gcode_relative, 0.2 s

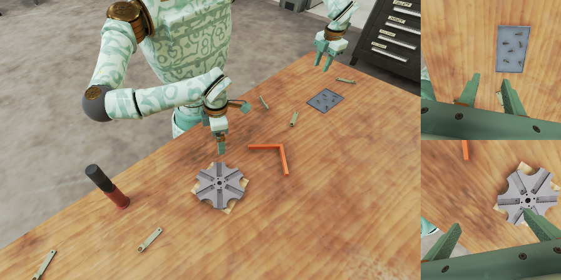R 458 -200 152, 0 0 -100, 86 -50 0, 110. L 469 349 165, -1 -1 -100, 97 -22 -1, 38. Base. Camera 817 -473 712, -51 34 -79, 63 77 -7

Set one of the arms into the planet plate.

T2 G91 G1 X6.4 Y43.7 Z-19.3 A0.4 B0.1 C-11.2 S37.9
